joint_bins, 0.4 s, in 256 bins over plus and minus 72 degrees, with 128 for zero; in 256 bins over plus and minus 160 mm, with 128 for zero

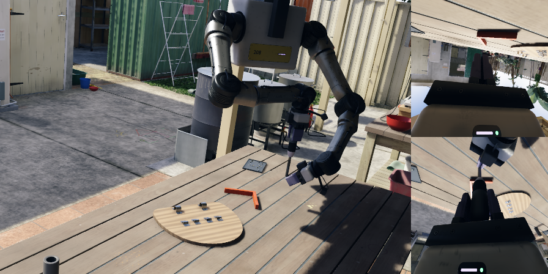R joints 56 19 -87 111 58 -94 12, 368 2 298, 0 0 -100, 98 -20 0, 31. L joints 44 16 -89 61 110 -66 -110, 382 15 112, -55 -52 -65, 68 -73 0, 2. Torso joints 570. Base. Camera 1803 -1072 801, -86 41 -30, 39 91 13

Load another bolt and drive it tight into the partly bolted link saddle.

128 128 128 128 128 128 128 0 128 128 128 128 128 128 128 45 128 128 128 128
